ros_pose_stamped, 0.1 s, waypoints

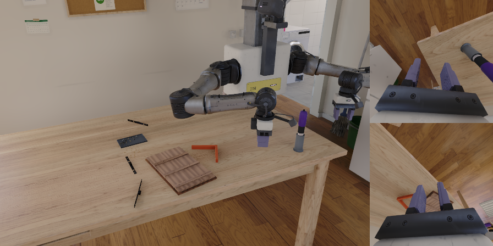R 499 -273 208, 0 0 -100, 87 -50 0, 28. L 424 202 192, 1 -1 -100, -50 -87 0, 46. Base. Camera 1319 -857 763, -86 28 -43, 34 94 -4
right_pose: {position: {x: 0.4991, y: -0.2730, z: 0.2085}, orientation: {x: -0.866, y: -0.500, z: 0.001, w: 0.001}}
right_gripper: {position: 0.0280}
left_pose: {position: {x: 0.4238, y: 0.2018, z: 0.1924}, orientation: {x: 0.966, y: -0.260, z: 0.004, w: 0.002}}
left_gripper: {position: 0.0462}
base: {forward: 0.0000, left: 0.0000, turn_left: 0.000}

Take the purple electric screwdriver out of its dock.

right_pose: {position: {x: 0.4991, y: -0.2723, z: 0.2088}, orientation: {x: -0.866, y: -0.501, z: 0.001, w: 0.002}}
left_pose: {position: {x: 0.4362, y: 0.1920, z: 0.1974}, orientation: {x: 0.953, y: -0.303, z: 0.004, w: 0.002}}
left_gripper: {position: 0.0622}
base: {forward: 0.0000, left: 0.0001, turn_left: 0.000}
